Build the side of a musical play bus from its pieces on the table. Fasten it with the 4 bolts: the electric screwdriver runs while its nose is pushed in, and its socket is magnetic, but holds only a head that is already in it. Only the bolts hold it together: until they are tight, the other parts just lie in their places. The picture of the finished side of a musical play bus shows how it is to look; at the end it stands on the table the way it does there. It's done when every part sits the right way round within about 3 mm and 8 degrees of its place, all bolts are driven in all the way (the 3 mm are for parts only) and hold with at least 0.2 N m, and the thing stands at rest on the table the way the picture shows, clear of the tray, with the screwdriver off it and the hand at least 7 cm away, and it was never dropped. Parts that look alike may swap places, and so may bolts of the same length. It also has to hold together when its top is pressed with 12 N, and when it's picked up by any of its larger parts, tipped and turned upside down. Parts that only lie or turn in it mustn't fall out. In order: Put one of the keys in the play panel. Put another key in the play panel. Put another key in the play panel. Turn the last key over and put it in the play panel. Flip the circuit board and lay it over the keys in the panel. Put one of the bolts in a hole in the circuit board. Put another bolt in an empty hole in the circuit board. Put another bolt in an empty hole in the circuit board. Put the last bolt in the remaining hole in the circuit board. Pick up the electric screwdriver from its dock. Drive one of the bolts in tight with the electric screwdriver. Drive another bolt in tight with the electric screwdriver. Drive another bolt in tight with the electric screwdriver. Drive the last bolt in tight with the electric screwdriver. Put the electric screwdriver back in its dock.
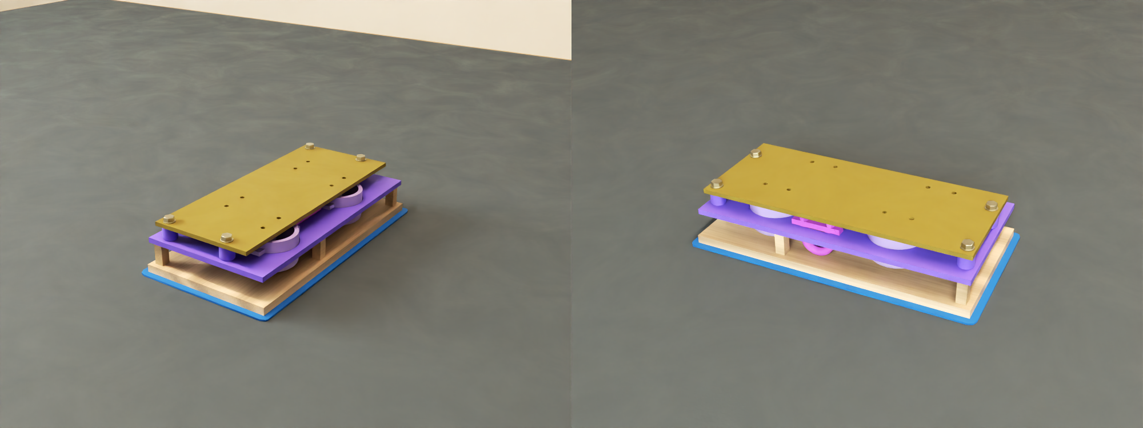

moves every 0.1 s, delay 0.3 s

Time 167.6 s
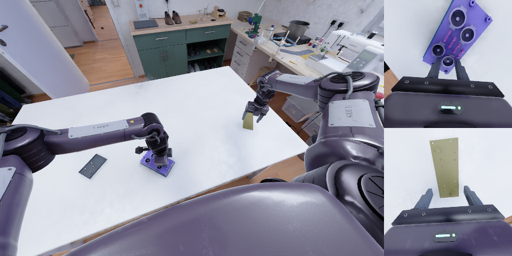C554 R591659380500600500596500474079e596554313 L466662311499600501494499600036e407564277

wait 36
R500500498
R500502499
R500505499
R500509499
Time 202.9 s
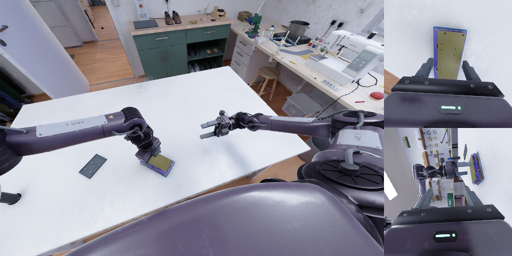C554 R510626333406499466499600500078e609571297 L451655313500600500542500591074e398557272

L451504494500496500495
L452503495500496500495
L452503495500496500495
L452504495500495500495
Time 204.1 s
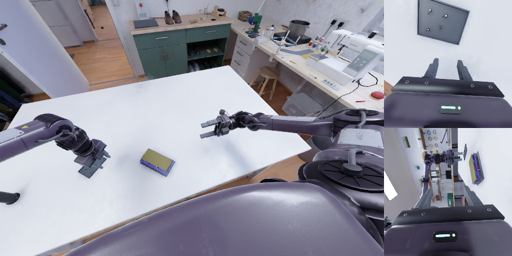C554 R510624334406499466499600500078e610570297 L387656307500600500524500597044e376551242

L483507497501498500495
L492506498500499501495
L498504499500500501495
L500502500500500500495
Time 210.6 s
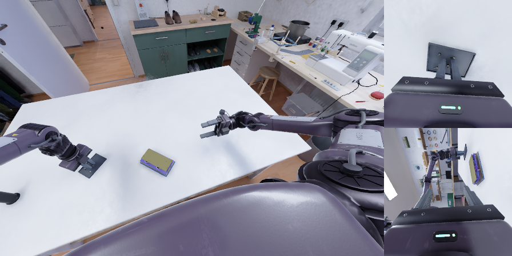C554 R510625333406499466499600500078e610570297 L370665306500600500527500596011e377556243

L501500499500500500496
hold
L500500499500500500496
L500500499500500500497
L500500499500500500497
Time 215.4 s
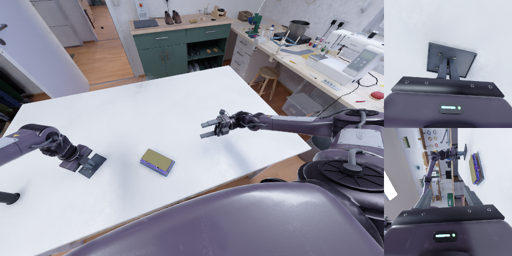C554 R510625333406499466499600500078e610570297 L370664306500600500527500596006e377555242

L538485499512524491500
L540492499513526491500
L540496498514526491500
L541498497515526492500e497502481
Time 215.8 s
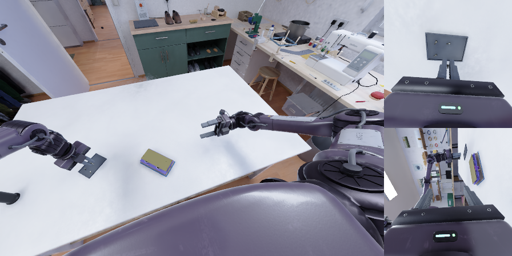C554 R510625333406499466499600500078e610570298 L378655306506599508543490590006e374551233

L542497498517526493500
L542496499518525494500
L541497499519524495500
L541497498521523496500
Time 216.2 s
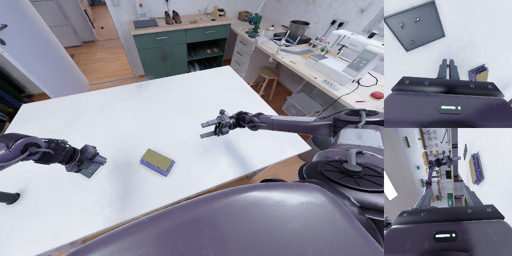C554 R510624334406499466499600500078e610570298 L396652305525594523572466561006e372551223

L542497496522522497500
L541497496522521498500e500504494
L540497496523520498500
L541498497525519499500
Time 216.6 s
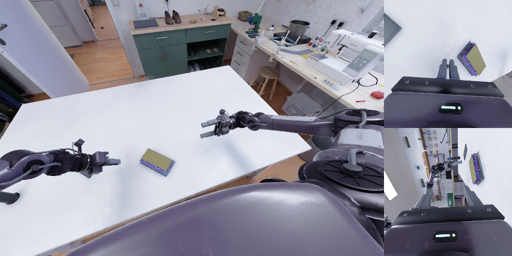C554 R510624334406499466499600500078e610570298 L414650305542583536584449518006e371554216

L542498497526518500500
L542498497526517501500
L543499496526515501500e502518511
L543499496528514502500
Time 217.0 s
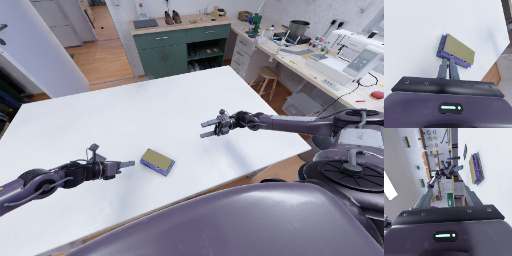C554 R510624334406499466499600500078e610570298 L433649304557567548582450473006e371557214

L542498496529512502500e505524513
L541498497529511502500
L538500498528510503500
L529504498522508503500
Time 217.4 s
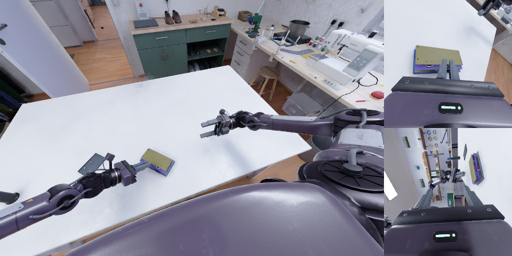C554 R510624334406499466499600500078e610570298 L452648304568547556572471437006e372563218

L519507498514505501500
L509507498507503500500
L503505498
hold
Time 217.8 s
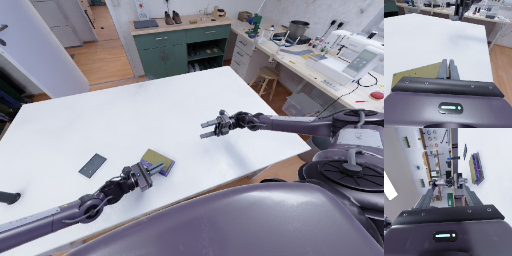C554 R510625334406499466499600500078e609570298 L468650303575527560562504421006e376576226

hold
hold
hold
hold
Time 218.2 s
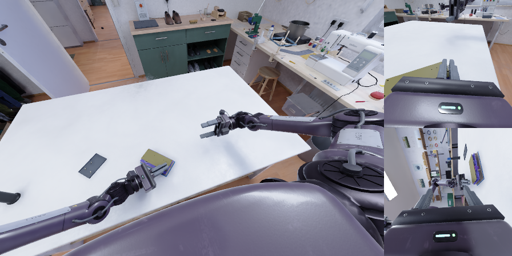C554 R510625334406499466499600500078e609570298 L470652303577523560560508420006e377579228

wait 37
L500500499
L500501499
L499501499
L499502498
L499503497
L499503498
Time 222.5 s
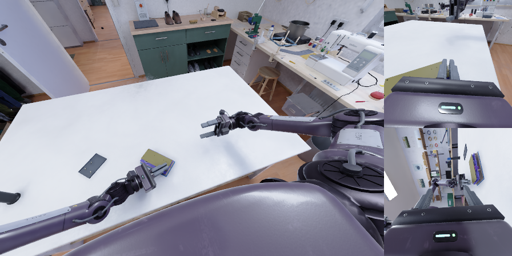C554 R510625334406499466499600500078e609570298 L470652303577523560560508420006e378579228

L499503499
L500502499
L500501499
L499501499
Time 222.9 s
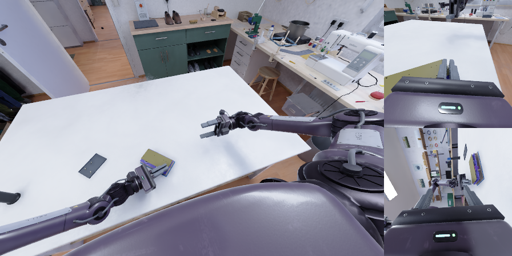C554 R510625334406499466499600500078e609570298 L470654303577523560560508420006e378580228

L499502498
hold
L500502499
L500503500
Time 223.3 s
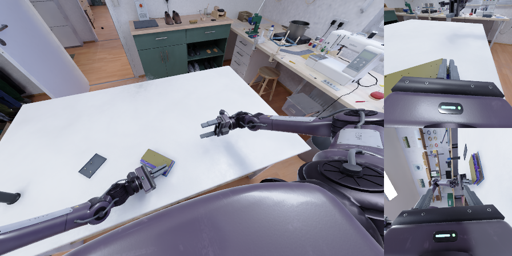C554 R510625334406499466499600500078e609570298 L470655302577523560560508420006e378580229

L499503500
hold
hold
hold
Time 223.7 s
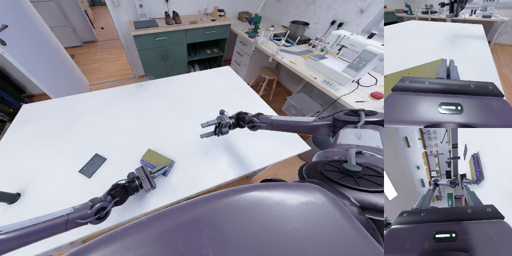C554 R510625334406499466499600500078e609570298 L470655303577522560560509420006e378581229

hold
hold
hold
L500500499
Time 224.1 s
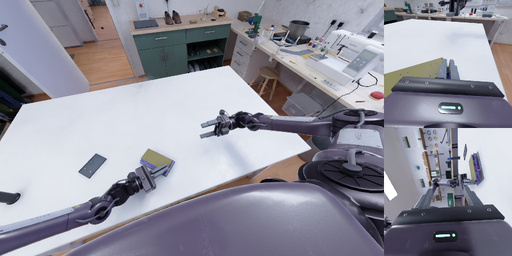C554 R510625334406499466499600500078e609570298 L470656303577523560560508420006e378581229

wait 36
L500499499
L500498498
hold
L501499498
hold
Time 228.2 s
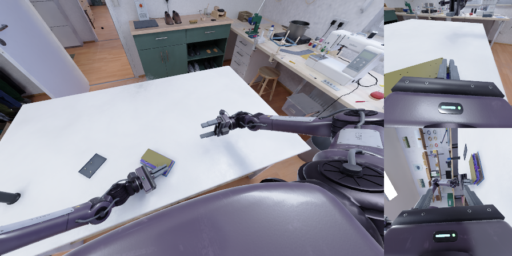C554 R510625334406499466499600500078e609570298 L470656303577523560560508420006e378581229

hold
L500500499
hold
hold
hold
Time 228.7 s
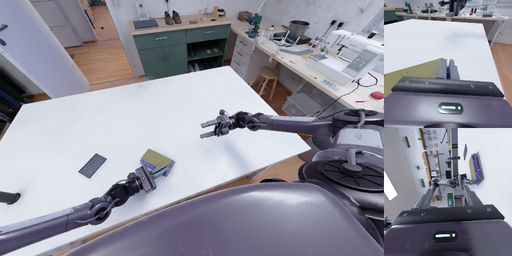C554 R510625334406499466499600500078e609570298 L470656302577523560560508420006e378581229

L500500499
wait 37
L499499499500500500514
L499499499500500500505
L500500499
hold
hold
hold
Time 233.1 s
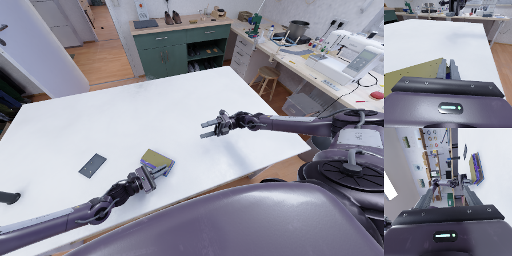C554 R510625334406499466499600500078e609570298 L470656302577523560560508420016e378581229

hold
hold
hold
hold
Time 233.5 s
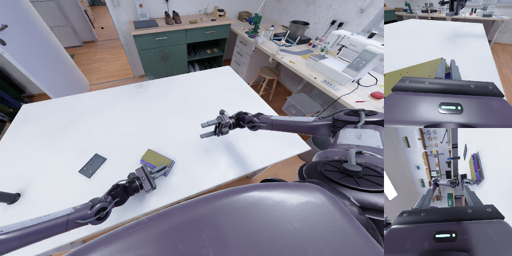C554 R510625334406499466499600500078e609570298 L470656302577523560560508420011e378581229

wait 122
L500497499
L500493499
L492488499497499501500
L481483500492497502500
L467486499485495503500
L455496497478494504500
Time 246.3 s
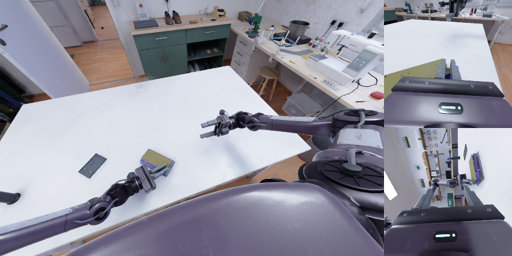C554 R510625334406499466499600500078e609570298 L470654302577524560560508420011e378580228

L448502497474492505500
L448502498474491506500
L448502498474489507500
L447503496474488508500
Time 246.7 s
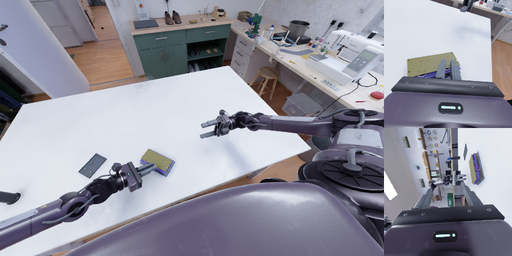C554 R510625334406499466499600500078e609570298 L453650302570543557566490426011e373568218

L446505494475486508500
L445507494476485509500e499489504
L445507494476484510500
L446505496478483511500
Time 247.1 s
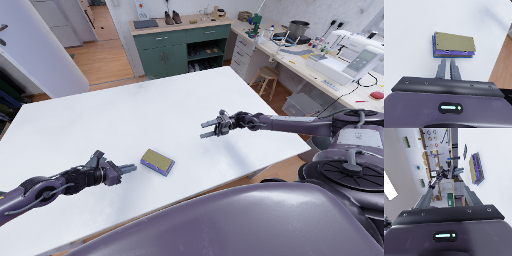C554 R510625334406499466499600500078e610570298 L430651300555570545580472447011e372559210

L445504497479482512500
L444504498480481513500
L443505498481480514500e501493531
L443505498483480514500
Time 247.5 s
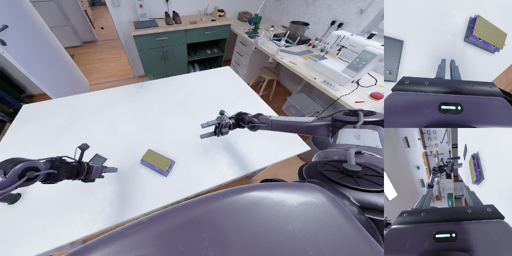C554 R510626334406500466500600500078e609571298 L405655298534590529594471480011e372556211

L450505499486482513500
L464507499489487511500
L479509499493492508500
L491508499497496504500
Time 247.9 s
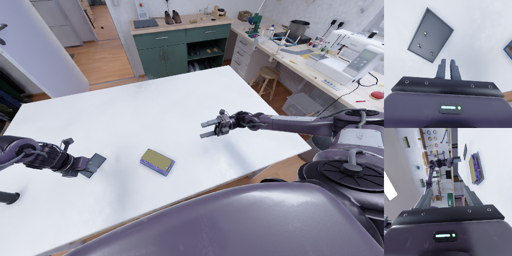C554 R510624334406499466499600500078e610570298 L380656296510599509598489515011e372552222

L497506499
hold
hold
hold
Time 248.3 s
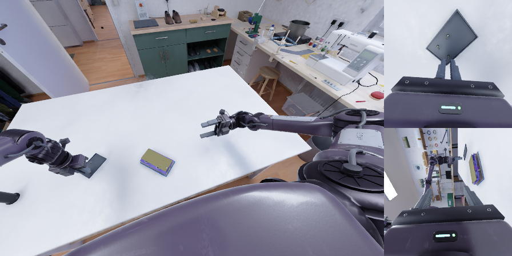C554 R510624334406499466499600500078e610570297 L372659296500600500596500526011e373553230

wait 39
L500500499
L500501501
L500502503499499500500
L499505505499498500500
L499507507500498500500
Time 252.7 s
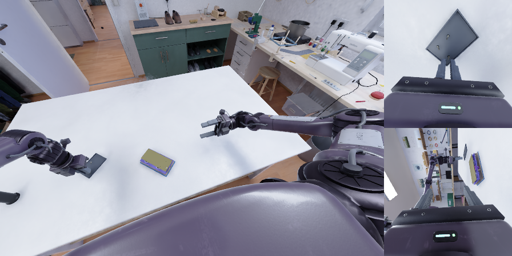C554 R510624334406499466499600500078e610570298 L372660296500600501596500526011e373554231

L500507506500498500500
L500506504
L500505502
L500504500
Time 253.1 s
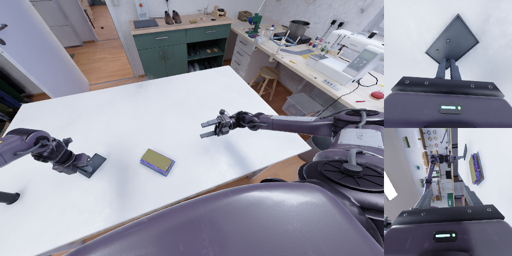C554 R510624334406499466500600500078e610570298 L372662299500600500596500528011e374555235

L500502499
L500501499
hold
hold
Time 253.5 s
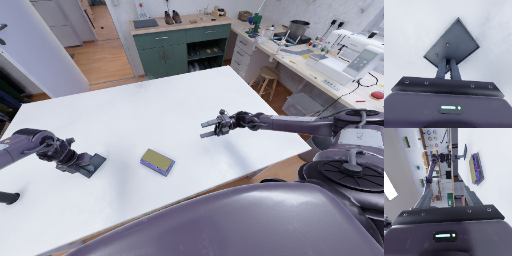C554 R510624334406499466499600500078e610570297 L371665300500600499596500529011e375556237

L500499499501499500496
hold
L501500499500500500496
hold
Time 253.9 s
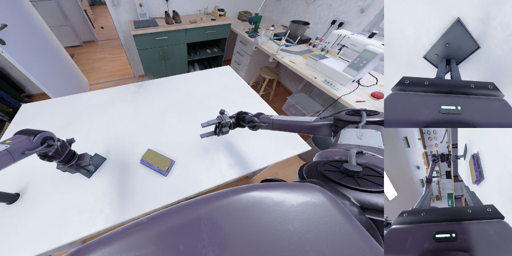C554 R510624334406499466499600500078e610570297 L371666300500600500596500530011e375556237

L500499499
L500499499500500500497
hold
hold
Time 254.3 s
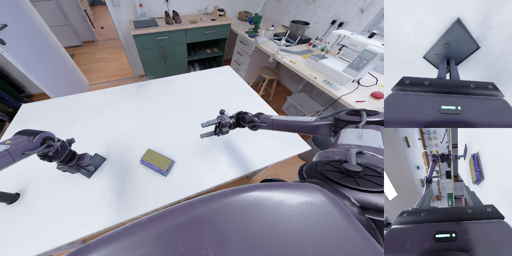C554 R510624334406499466499600500078e610570298 L372666300500600500595500530007e375556237

hold
hold
hold
hold
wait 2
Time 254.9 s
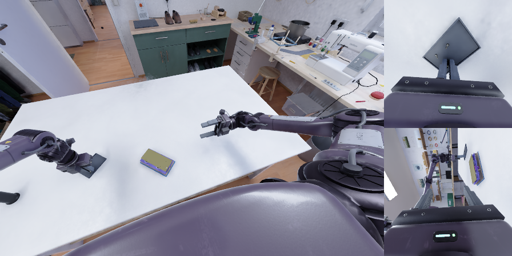C554 R510624334406499466499600500078e610570298 L371666300500600500595500530006e375556237

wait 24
L500497499
L501491499
L504483501501501499500
L510473503503504496500
L518470506507509493500e496488485
L528480509512514489500
L537490512516518486500
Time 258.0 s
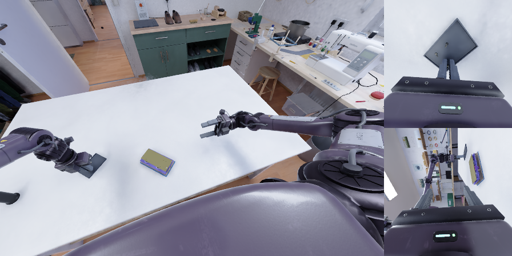C554 R510624334406499466499600500078e610570297 L372662300501600501596499529006e374555235

L542494514518520485500
L544496515519520485500
L544497514520518486500
L543496513522517488500
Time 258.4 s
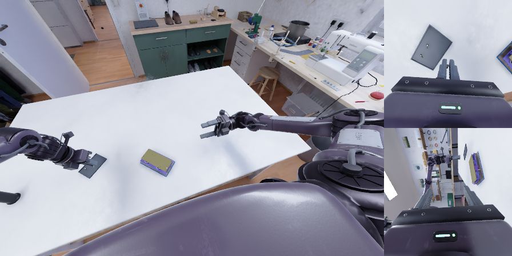C554 R510625334406499466499600500078e610570298 L384653305517597516598482508006e372553226

L543495513523517489500
L543495514524516490500
L542495516526514490500e501511505
L541496517526513491500
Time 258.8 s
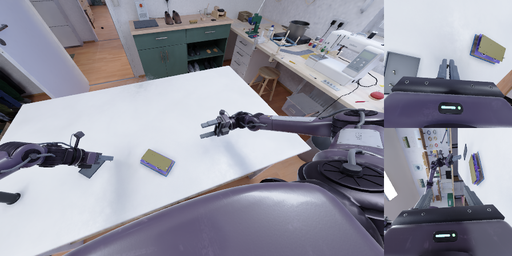C554 R510625334406499466499600500078e610570298 L403652312543584535590466472006e372556220

L542496516527512492500
L543498514528510492500
L541500513528509493500
L535502511525507494500
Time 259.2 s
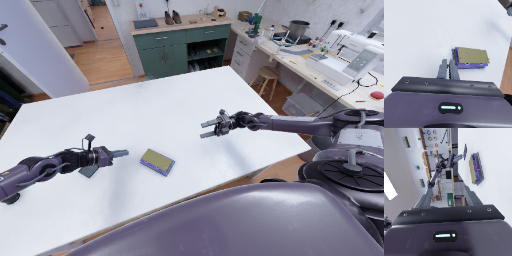C554 R510625334406499466499600500078e610570298 L421649319562560550575471440006e372561222

L525506507517504495500
L514508504510502497500
L506507501
L502504499
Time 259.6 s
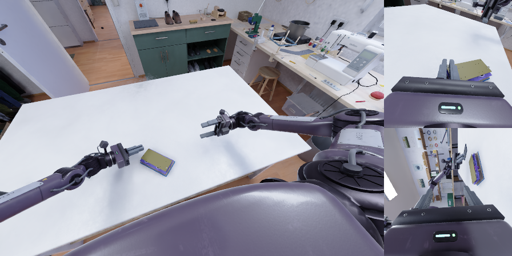C554 R510625334406500466500600500078e610570298 L439649326575531559563493423006e375572229

L500501499
hold
hold
hold
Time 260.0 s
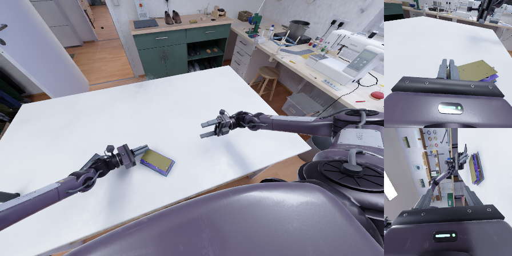C554 R510625334406499466499600500078e610570298 L442652327577524560562498421006e378578232

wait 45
L500500499
L499501499
L499501499
L499501499
L500502499
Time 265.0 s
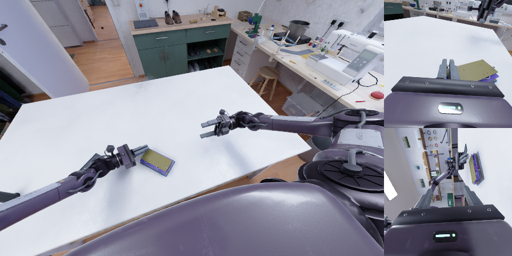C554 R510625334406499466499600500078e610570298 L442652327577524560562498421006e378578232

L500502499
L500502499
L500503499
L500503498
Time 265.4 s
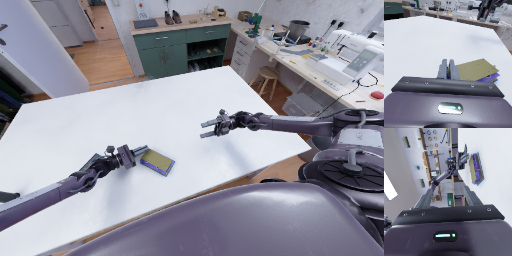C554 R510625334406499466499600500078e610570298 L442653327577524560562498421006e378578232

L500502498
hold
L499502498
L499502499
